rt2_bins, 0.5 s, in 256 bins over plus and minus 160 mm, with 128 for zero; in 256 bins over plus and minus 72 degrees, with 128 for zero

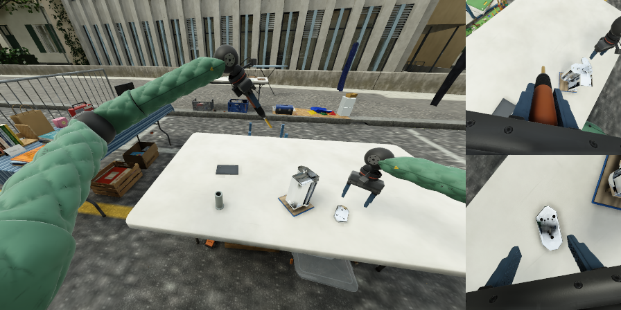R 692 -468 112, -16 9 -98, 53 85 0, 76. L 844 9 480, 27 -55 -79, -90 -43 0, 29. Base. Camera 152 9 675, 82 12 -56, 14 -99 0

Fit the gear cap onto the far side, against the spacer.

0 141 131 72 119 114 130 80 128 128 128 128 128 128 255 128 128 128
